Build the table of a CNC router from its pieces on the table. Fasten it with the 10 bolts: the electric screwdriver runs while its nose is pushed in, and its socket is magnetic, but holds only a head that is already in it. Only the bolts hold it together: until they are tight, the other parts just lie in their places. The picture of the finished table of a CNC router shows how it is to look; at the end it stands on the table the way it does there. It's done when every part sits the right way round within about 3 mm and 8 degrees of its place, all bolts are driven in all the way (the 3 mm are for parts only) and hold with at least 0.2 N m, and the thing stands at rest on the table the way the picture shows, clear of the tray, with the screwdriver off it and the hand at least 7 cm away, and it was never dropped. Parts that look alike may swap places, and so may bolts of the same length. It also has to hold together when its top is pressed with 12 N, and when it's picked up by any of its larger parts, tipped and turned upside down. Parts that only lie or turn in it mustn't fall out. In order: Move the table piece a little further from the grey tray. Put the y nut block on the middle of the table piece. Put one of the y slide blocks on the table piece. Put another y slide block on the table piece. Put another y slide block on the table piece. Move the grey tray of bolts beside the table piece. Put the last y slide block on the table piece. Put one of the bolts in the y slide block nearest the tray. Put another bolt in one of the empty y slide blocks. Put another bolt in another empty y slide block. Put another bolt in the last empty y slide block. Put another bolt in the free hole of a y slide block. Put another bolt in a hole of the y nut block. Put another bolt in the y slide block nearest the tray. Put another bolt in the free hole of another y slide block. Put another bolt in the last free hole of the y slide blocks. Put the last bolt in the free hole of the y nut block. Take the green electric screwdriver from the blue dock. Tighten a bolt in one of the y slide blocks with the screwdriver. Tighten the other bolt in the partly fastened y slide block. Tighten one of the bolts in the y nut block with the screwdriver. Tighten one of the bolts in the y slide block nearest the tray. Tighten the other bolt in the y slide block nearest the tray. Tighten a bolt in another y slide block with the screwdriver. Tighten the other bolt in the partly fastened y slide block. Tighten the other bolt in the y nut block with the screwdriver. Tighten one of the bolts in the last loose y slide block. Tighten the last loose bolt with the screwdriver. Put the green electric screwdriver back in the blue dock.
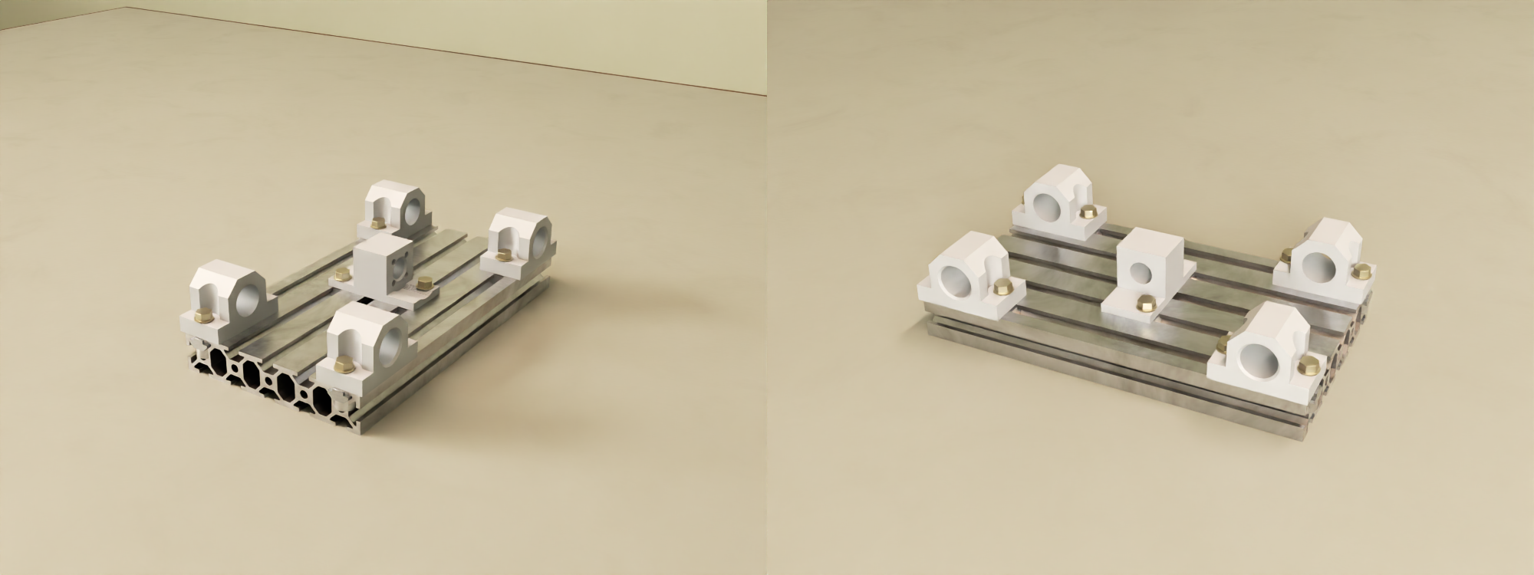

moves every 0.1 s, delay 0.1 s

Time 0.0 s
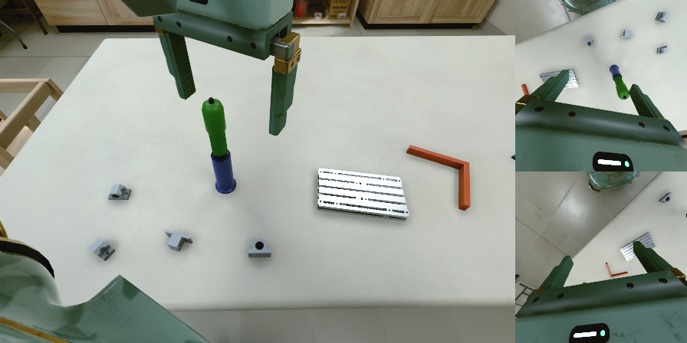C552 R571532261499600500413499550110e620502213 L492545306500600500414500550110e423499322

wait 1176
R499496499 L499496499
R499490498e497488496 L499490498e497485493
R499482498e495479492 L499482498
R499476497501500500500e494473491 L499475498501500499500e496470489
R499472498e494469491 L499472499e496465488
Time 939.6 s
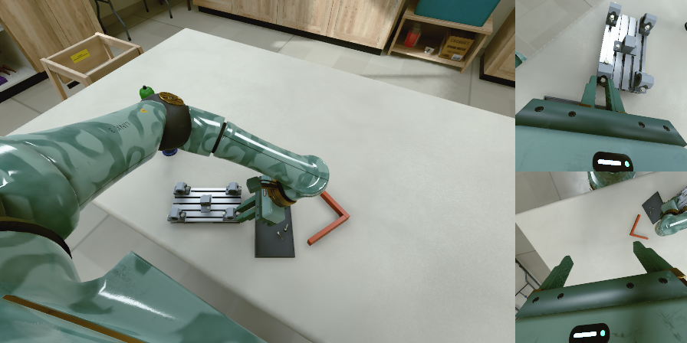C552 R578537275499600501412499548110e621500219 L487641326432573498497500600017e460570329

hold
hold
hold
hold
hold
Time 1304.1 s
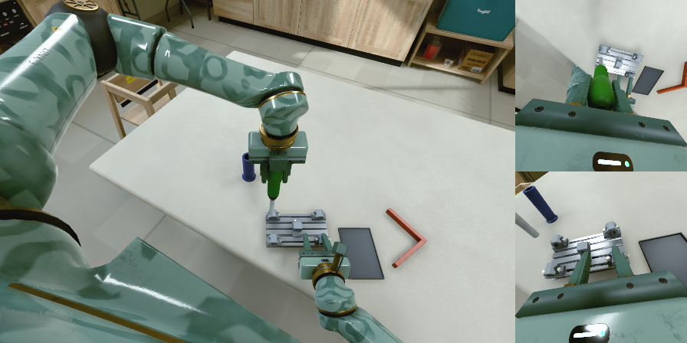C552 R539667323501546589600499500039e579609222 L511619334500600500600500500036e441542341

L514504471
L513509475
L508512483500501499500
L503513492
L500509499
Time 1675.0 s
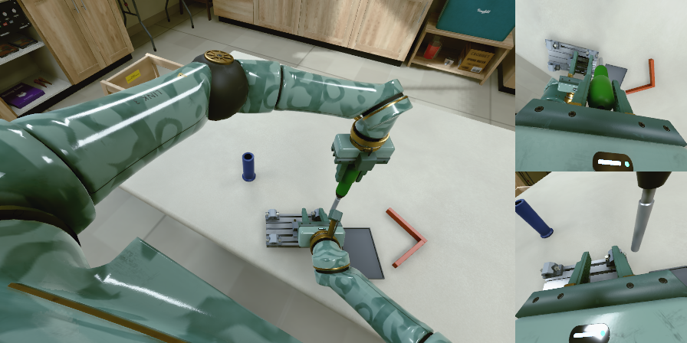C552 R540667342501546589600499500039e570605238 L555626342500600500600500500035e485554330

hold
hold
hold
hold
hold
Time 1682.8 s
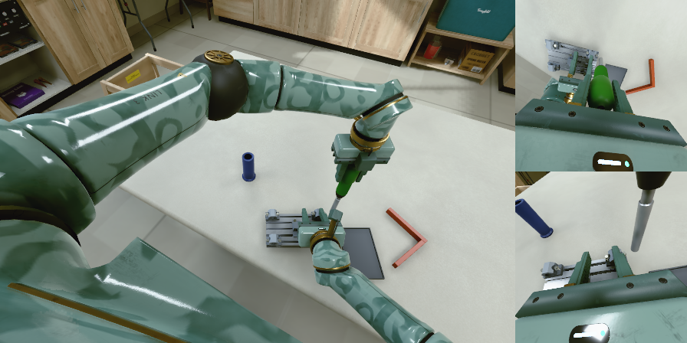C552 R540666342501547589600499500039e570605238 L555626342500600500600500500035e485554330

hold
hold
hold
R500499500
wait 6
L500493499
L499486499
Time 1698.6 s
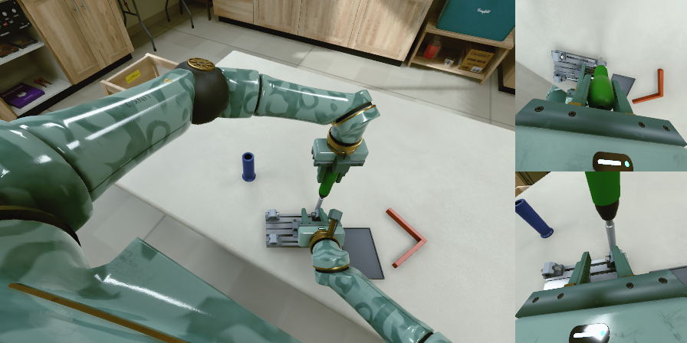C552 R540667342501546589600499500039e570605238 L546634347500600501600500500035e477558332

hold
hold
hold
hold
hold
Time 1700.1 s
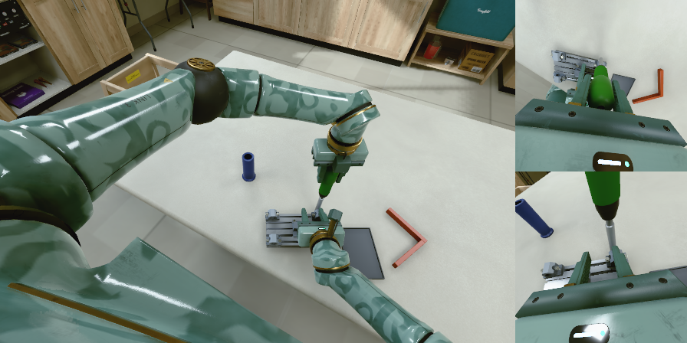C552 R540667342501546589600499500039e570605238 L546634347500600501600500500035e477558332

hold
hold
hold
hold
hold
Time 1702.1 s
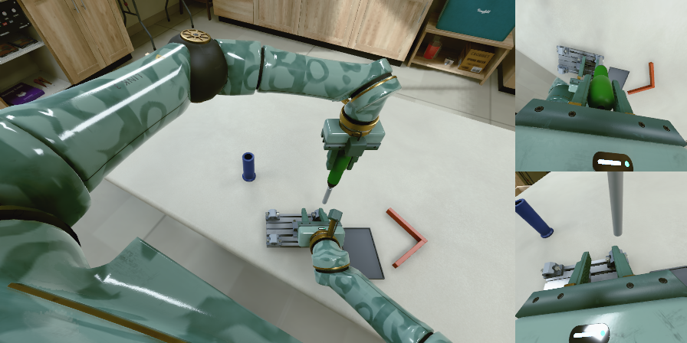C552 R540667342501546589600499500039e570605238 L551618345500600501600500500035e482550332

L511517493
L504515498
L500509499
hold
hold
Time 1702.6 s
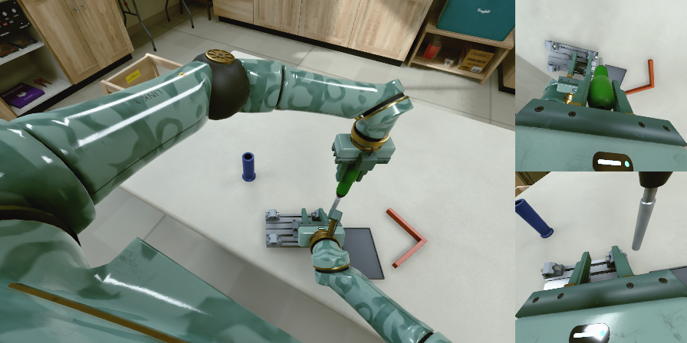C552 R540667342501546589600499500039e570605238 L555626342500600501600500500035e485554330

hold
hold
hold
hold
hold
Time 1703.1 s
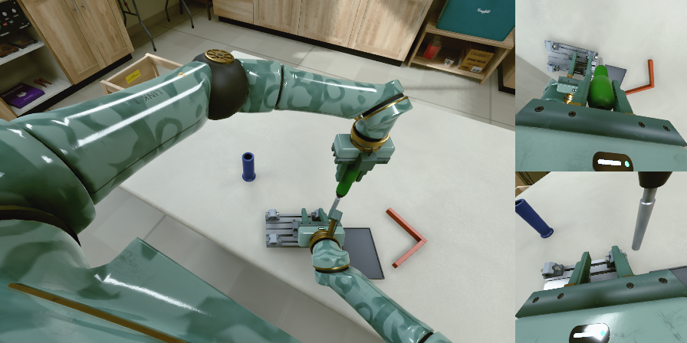C552 R540667342501546589600499500039e570605238 L555626342500600501600500500035e485554330

hold
hold
hold
hold
hold
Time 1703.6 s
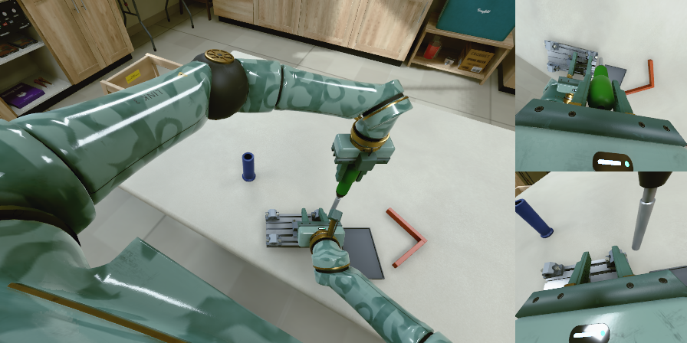C552 R540667342501546589600499500039e570605238 L555626342500600501600500500035e485554330

hold
hold
hold
hold
hold
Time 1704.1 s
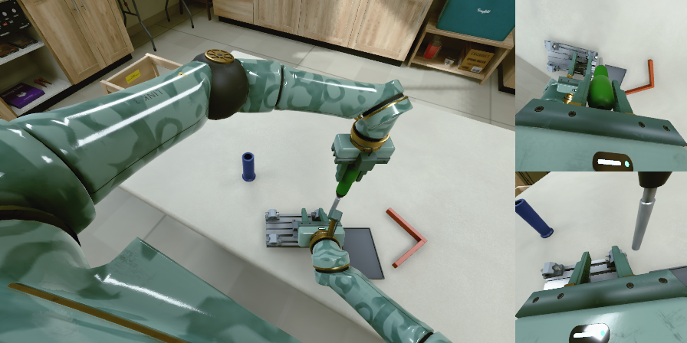C552 R540667342501546589600499500039e570605238 L555626342500600501600500500035e485554330

hold
hold
hold
hold
hold
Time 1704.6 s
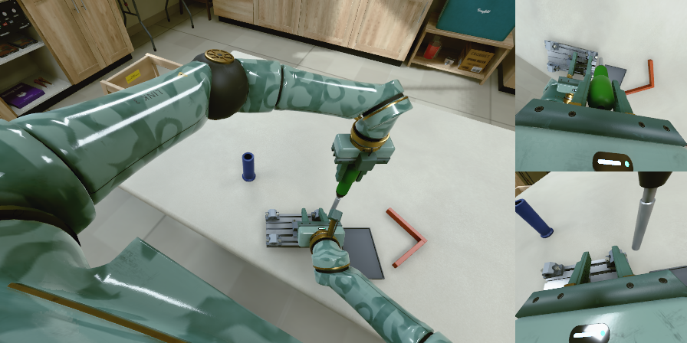C552 R540667342501546589600499500039e570605238 L555626342500600501600500500035e485554330

hold
hold
hold
hold
hold
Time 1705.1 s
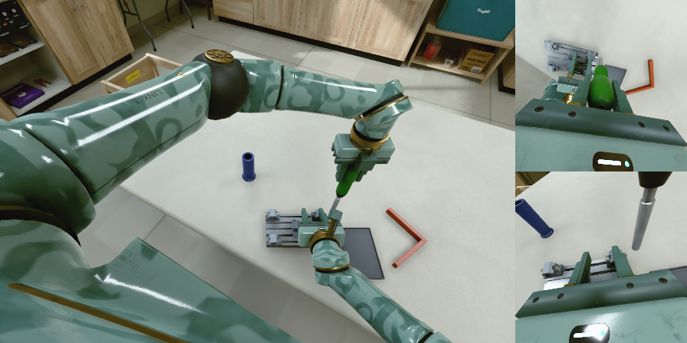C552 R540667342501546589600499500039e570605238 L555626342500600501600500500035e485554330

hold
hold
hold
hold
hold
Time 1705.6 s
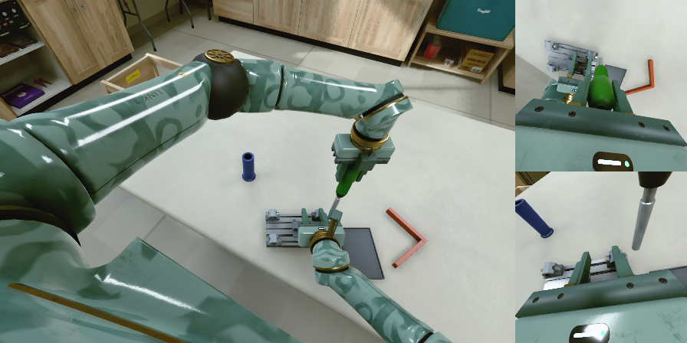C552 R540667342501546589600499500039e570605238 L555626342500600501600500500035e485554330

hold
hold
hold
hold
hold
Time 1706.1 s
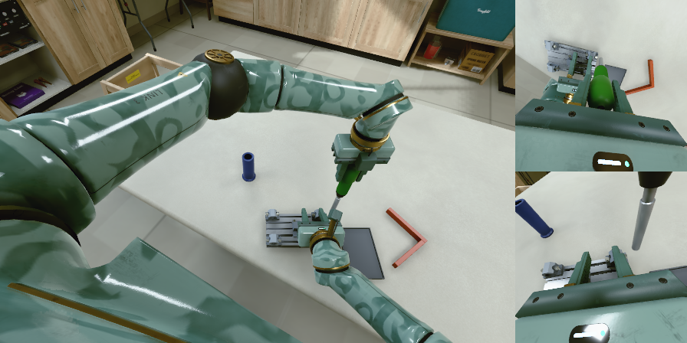C552 R540667342501546589600499500039e570605238 L555626342500600501600500500035e485554330

hold
hold
hold
hold
hold
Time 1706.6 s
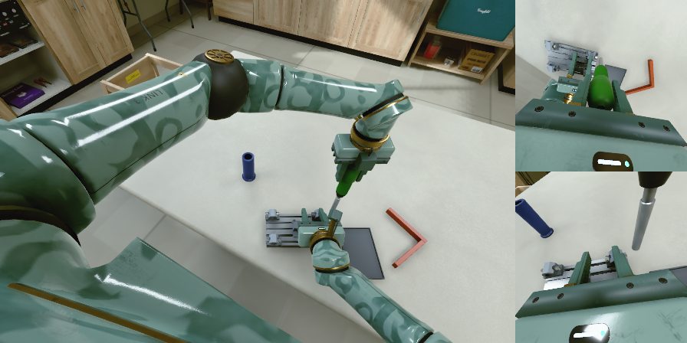C552 R540667342501546589600499500039e570605238 L555626342500600501600500500035e485554330

hold
hold
hold
hold
hold
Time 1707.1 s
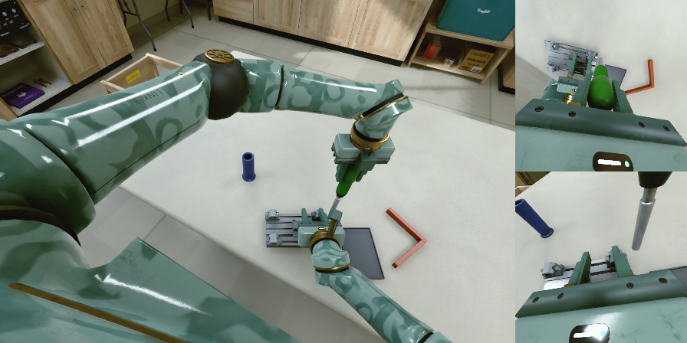C552 R540667342501546589600499500039e570605238 L555626342500600501600500500035e485554330

hold
hold
hold
hold
hold
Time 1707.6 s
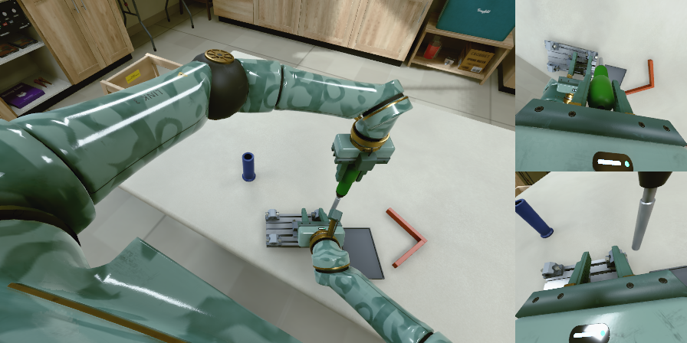C552 R540667342501546589600499500039e570605238 L555626342500600501600500500035e485554330

hold
hold
hold
hold
hold
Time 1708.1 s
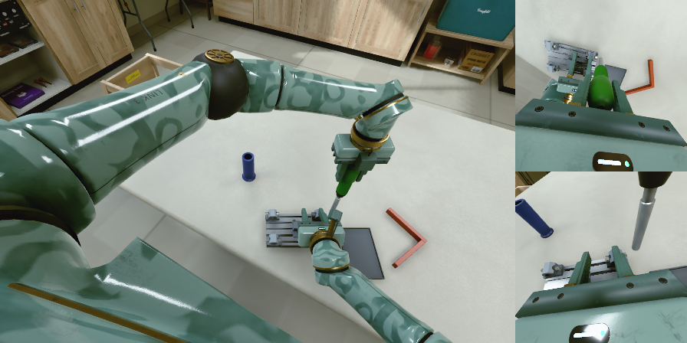C552 R540667342501546589600499500039e570605238 L555626342500600501600500500035e485554330

hold
hold
hold
hold
hold
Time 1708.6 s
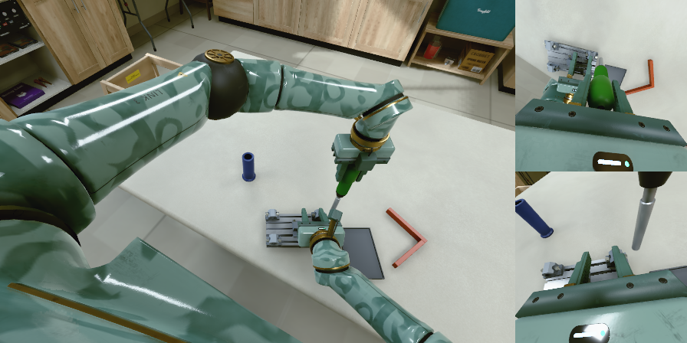C552 R540667342501546589600499500039e570605238 L555626342500600501600500500035e485554330

hold
hold
hold
hold
hold
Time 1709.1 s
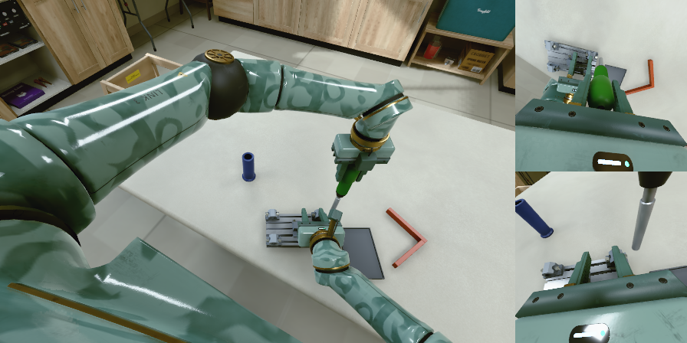C552 R540667342501546589600499500039e570605238 L555626342500600501600500500035e485554330

hold
hold
hold
hold
hold
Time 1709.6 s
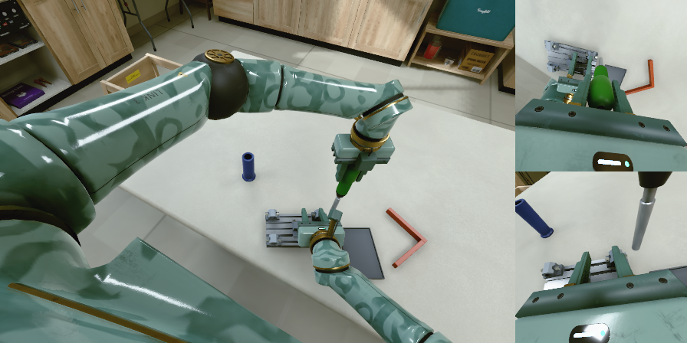C552 R540667342501546589600499500039e570605238 L555626342500600501600500500035e485554330

hold
hold
hold
hold
hold
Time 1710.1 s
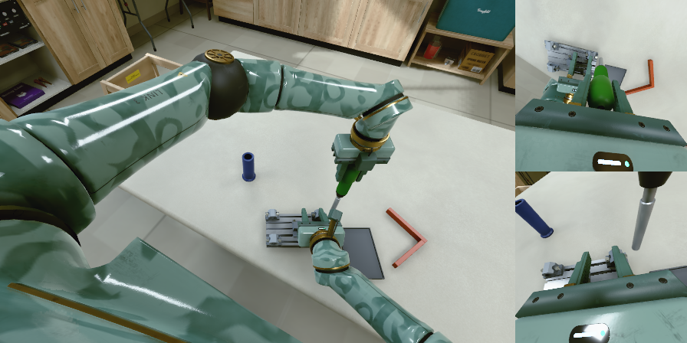C552 R540667342501546589600499500039e570605238 L555626342500600501600500500035e485554330

hold
hold
hold
hold
hold
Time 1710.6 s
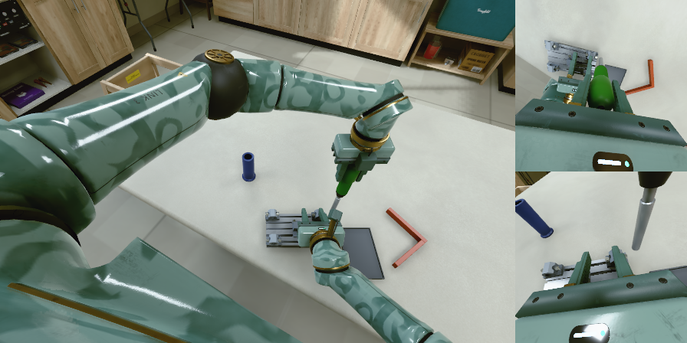C552 R540667342501546589600499500039e570605238 L555626342500600501600500500035e485554330

hold
hold
hold
hold
hold
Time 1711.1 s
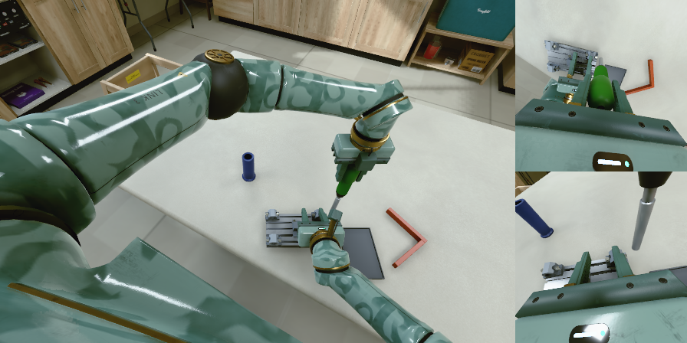C552 R540667342501546589600499500039e570605238 L555626342500600501600500500035e485554330

hold
hold
hold
hold
hold
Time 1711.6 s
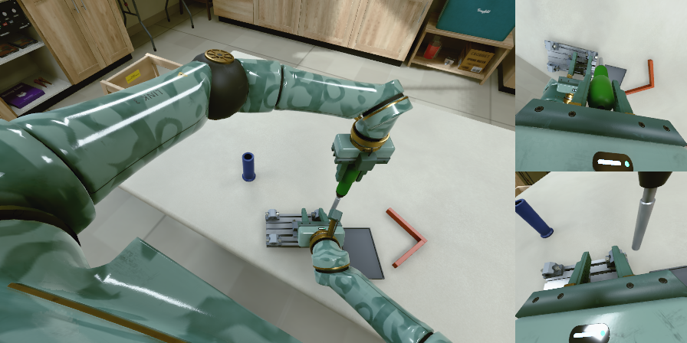C552 R540667342501546589600499500039e570605238 L555626342500600501600500500035e485554330

hold
hold
hold
hold
hold
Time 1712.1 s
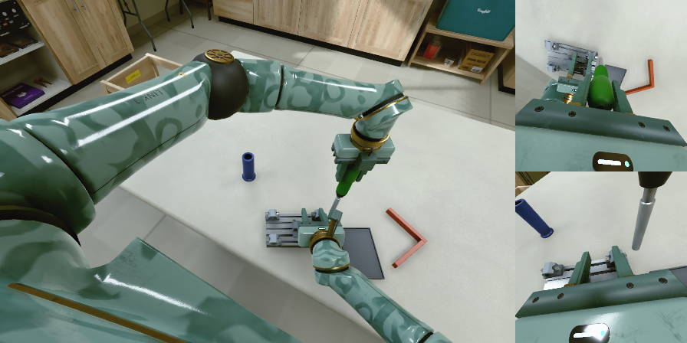C552 R540667342501546589600499500039e570605238 L555626342500600501600500500035e485554330

hold
hold
hold
hold
hold
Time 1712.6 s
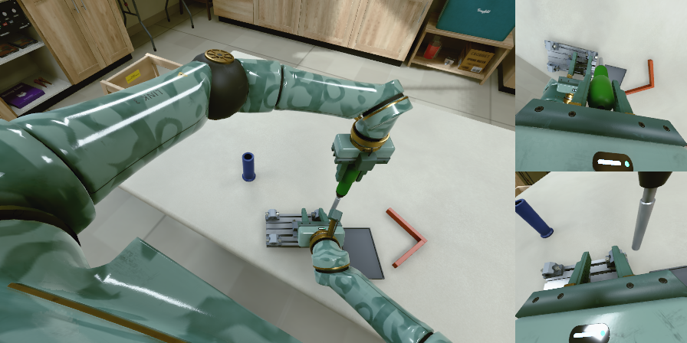C552 R540667342501546589600499500039e570605238 L555626342500600501600500500035e485554330

hold
hold
hold
hold
hold
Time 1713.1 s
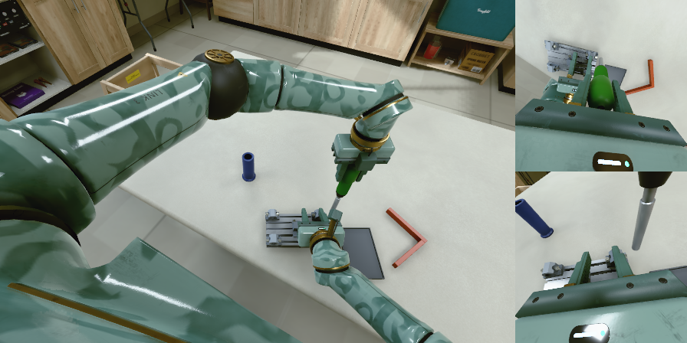C552 R540667342501546589600499500039e570605238 L555626342500600501600500500035e485554330

hold
hold
hold
hold
hold
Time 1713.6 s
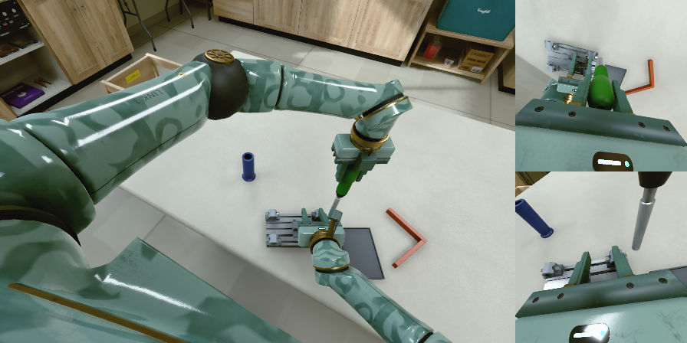C552 R540667342501546589600499500039e570605238 L555626342500600501600500500035e485554330

hold
hold
hold
hold
hold
hold
